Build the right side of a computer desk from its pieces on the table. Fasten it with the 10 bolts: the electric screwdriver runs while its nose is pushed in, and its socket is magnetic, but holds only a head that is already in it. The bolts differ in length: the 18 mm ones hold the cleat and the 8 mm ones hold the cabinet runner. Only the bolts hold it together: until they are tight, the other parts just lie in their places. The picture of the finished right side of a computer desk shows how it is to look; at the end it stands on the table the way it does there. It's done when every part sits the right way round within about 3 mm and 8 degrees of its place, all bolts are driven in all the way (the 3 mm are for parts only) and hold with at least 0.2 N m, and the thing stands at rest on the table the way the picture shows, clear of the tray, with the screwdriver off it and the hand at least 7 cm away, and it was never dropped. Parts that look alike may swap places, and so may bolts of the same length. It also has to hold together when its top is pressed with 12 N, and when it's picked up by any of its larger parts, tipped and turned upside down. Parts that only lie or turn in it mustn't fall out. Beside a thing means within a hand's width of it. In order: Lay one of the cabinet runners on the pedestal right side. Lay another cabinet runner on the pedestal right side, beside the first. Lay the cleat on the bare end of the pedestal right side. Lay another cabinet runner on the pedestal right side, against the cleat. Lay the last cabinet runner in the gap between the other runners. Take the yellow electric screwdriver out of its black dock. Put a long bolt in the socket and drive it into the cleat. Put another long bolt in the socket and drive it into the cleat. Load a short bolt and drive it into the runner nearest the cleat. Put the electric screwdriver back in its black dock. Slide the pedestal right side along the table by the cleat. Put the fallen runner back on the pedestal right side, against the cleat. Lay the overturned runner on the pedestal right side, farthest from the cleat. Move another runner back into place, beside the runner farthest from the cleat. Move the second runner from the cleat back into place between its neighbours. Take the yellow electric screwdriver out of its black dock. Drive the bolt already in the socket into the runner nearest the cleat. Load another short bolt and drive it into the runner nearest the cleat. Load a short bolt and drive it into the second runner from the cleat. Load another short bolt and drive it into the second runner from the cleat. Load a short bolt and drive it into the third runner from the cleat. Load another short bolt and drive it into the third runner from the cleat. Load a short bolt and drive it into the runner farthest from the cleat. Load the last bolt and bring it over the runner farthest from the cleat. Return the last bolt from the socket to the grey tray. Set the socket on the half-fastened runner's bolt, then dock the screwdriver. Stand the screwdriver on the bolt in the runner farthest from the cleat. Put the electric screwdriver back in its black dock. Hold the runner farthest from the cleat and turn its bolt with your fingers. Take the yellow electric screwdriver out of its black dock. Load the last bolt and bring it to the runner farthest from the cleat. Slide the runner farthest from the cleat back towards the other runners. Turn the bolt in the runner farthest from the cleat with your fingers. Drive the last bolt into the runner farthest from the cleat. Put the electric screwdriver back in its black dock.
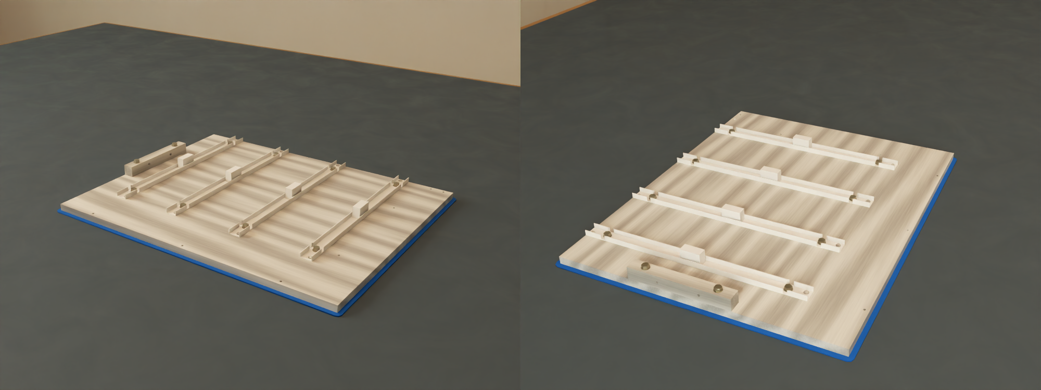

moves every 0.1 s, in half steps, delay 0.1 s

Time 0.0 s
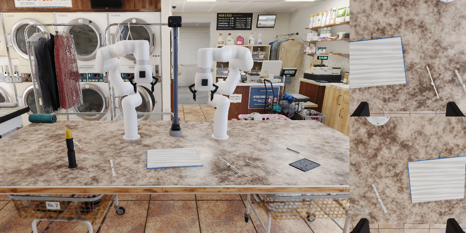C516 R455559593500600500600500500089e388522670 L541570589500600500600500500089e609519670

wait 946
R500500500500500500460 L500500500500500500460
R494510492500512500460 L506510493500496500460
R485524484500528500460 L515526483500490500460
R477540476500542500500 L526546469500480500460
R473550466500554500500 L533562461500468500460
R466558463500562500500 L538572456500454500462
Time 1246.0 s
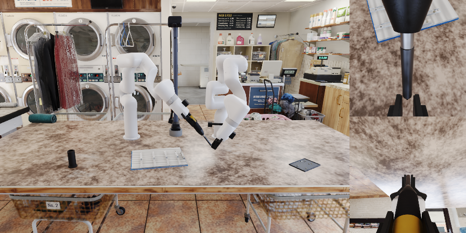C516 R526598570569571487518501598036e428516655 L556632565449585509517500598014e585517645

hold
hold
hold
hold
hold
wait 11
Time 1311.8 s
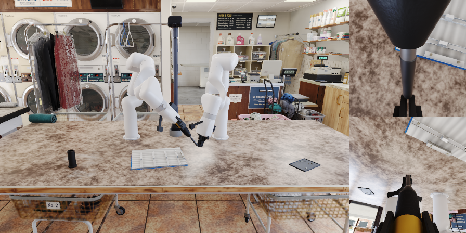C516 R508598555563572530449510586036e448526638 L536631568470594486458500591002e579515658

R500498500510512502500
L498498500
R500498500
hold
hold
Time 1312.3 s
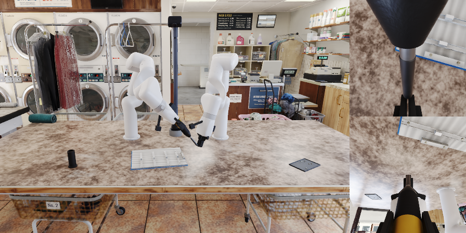C516 R508598555564571529459501591036e448525638 L536631568470594486458500591002e579515658

hold
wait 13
L498502500500500500514
L498502500500500500508
hold
R498498500
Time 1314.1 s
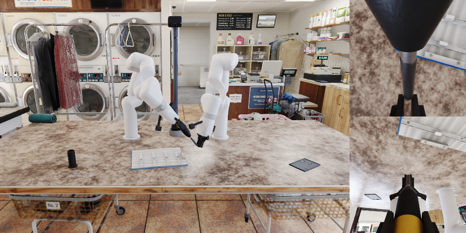C516 R508598555564571529458501591036e448526638 L536631568470594486458500591014e579515657

L502500500
hold
hold
hold
hold
hold
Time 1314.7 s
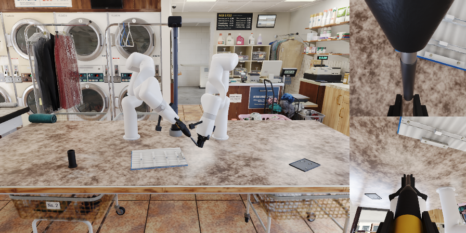C516 R508598555564571529458501591036e448525638 L536631568470594486458500591014e579515658

hold
hold
hold
hold
hold
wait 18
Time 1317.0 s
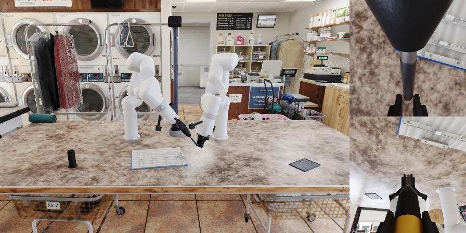C516 R508598555564571529458501591036e448525638 L536631568470594486458500591014e579515658

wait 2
R496496499498500500500 L505502503
R486488497495498503500 L520506509
R479482493492494506500 L538508514500498500497
R477488492486488513500 L550504513504490501500
R476502496481482520500 L560498509508478502495
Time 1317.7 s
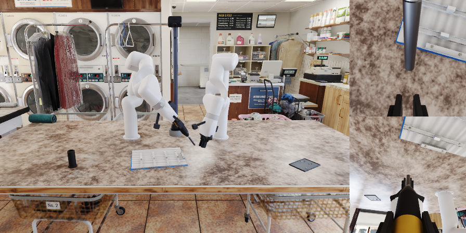C516 R505596554561575527456504590036e447525639 L541632570470594485457500590014e580515659

R478506497478480521500 L566490500510464502500
R477506494478480521500 L565486494514454503500
R476506496480480522500 L573484488516444504500
R476508496480480522500e509498515 L582484486517438506500
R476510498482478522500 L582486488517436506500
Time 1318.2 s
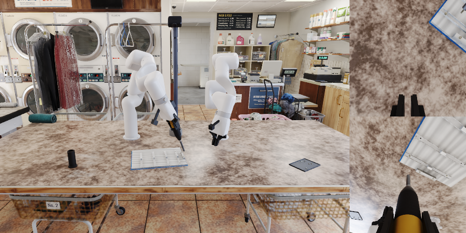C516 R499598553539590520438509578036e447524642 L560629569473595485424489564008e581515665

R478510498484478523500 L581490490517438504500
R476510496483476525500 L583490488517436504500
R477510494486478523500 L583492488515436506500
R480512497488480522500 L583496488515436506500
R484514498492484516500 L579498489515438506500
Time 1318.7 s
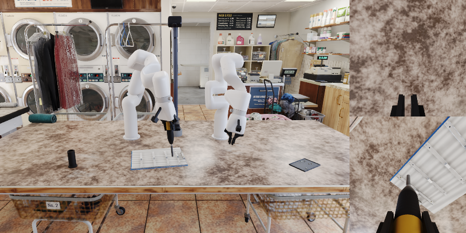C516 R492601552515598511422504562036e449524645 L583627566477596484403477507008e582515665

R490520499496492509500 L577498489513440505500
R496522501 L575498488511442505500
L562500491509452504500
R500502500 L551500492507460504500
R498498500 L558502492509454504500
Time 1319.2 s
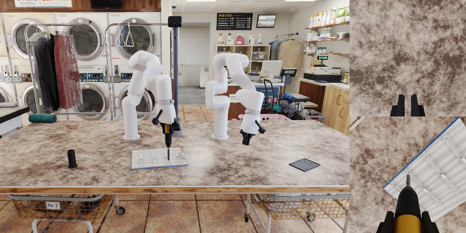C516 R491605552508599509418502558036e451524646 L602626563480596483414474455008e584515660

L566502490509448504500
L575504488509442504500
L577506489509438506500
L582508488511436507500
L582508488511436507500
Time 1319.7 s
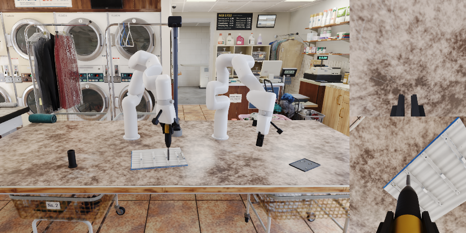C516 R490606552508599509418502558036e451524646 L622628560484597482451476416008e588516653

L580512487509436506500
L584514486506434508500
L580514487506436508500
L580512487507436506500
L582516488506436508500
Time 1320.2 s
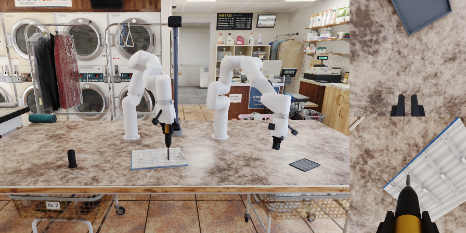C516 R490606552508599509418502558036e451524646 L646631556489598481517483403008e598520641

L583520490506436508500
L583522488504434507500
L580520485504436507500
L582522488504436507500
L583526488502434507500
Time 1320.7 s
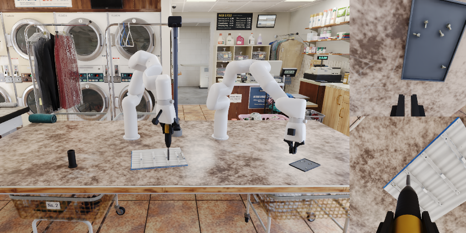C516 R490606552508599509418502558036e451524646 L666636553492598481567491426008e605525632

L581530490502436507500
L577530489502440509500
L571528489500444508500
L564526493501450504500
L545516493501464502500
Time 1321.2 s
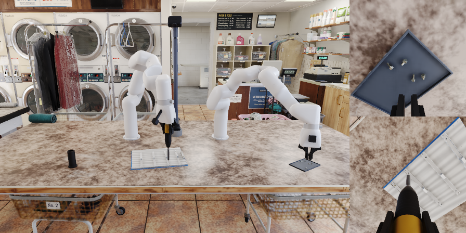C516 R490606552508599509418502558036e451524646 L688644550496598480597499475008e614536621

L526510494500478502500
L513504497
hold
L500498498
L500500500500500500500
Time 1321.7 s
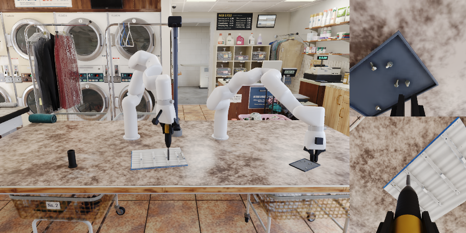C516 R490606552508599509418502558036e451524646 L693646549498598479599500489008e617541618

hold
hold
hold
hold
hold
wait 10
